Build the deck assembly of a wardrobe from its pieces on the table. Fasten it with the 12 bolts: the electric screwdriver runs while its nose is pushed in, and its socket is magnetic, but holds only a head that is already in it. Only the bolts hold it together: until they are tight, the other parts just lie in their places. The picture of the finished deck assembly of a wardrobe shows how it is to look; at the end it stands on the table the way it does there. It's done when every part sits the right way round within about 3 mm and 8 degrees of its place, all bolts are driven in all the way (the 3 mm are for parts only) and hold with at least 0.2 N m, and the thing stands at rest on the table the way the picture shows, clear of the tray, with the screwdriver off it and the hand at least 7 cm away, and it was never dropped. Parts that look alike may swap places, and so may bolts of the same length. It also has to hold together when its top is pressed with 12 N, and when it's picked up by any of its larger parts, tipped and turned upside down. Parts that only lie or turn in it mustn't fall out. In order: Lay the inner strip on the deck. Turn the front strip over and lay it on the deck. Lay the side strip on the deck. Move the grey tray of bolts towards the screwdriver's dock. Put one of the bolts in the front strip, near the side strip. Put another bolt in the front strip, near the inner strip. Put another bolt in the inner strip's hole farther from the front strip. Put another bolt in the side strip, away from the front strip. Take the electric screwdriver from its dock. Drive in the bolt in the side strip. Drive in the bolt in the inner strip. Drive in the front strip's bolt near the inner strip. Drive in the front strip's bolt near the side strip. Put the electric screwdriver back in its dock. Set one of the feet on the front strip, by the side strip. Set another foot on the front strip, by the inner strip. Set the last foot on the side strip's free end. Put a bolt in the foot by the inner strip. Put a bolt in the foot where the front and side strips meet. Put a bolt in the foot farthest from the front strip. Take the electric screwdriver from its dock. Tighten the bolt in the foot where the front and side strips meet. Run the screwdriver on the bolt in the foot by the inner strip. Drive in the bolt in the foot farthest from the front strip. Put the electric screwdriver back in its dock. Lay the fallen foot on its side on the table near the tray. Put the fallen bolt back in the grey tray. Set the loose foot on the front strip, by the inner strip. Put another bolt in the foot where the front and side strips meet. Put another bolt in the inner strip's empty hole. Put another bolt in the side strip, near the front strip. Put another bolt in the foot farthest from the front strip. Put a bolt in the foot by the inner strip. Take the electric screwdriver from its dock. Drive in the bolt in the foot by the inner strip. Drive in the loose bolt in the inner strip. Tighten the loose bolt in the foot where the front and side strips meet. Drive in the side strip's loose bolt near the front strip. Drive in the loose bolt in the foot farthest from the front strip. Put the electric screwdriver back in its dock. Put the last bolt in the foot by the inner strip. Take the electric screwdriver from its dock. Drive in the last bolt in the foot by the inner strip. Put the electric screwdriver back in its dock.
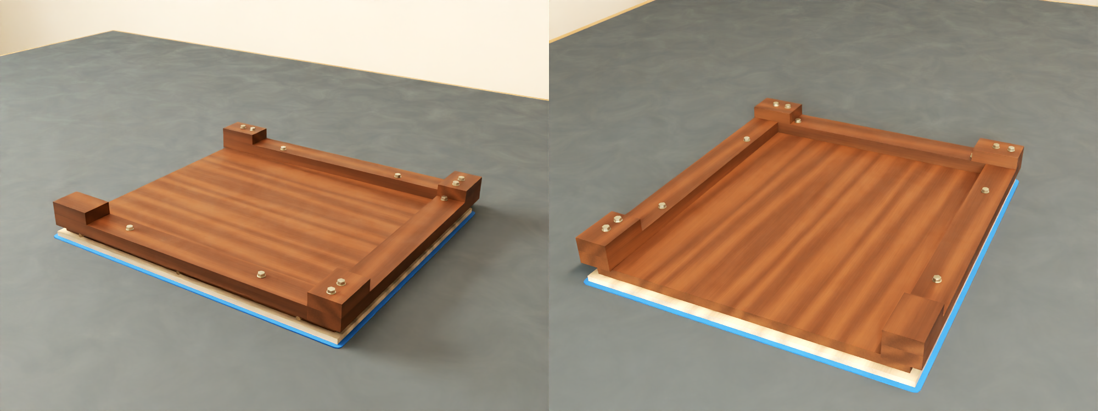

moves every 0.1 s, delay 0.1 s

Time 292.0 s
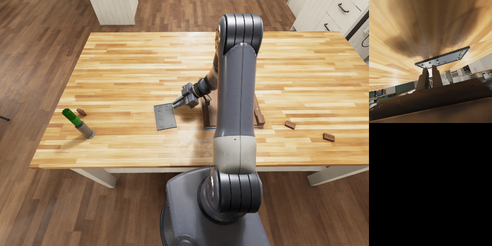C559 R487670379422562488515500401011e534559346

R486508497500499500500
R491508498
R496507499
R498505499
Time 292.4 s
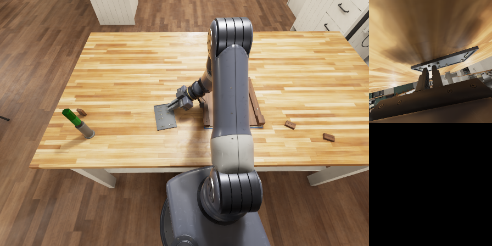C559 R482674378422562487516500401011e529562348

R499503499
hold
hold
R500501499500500500489
hold
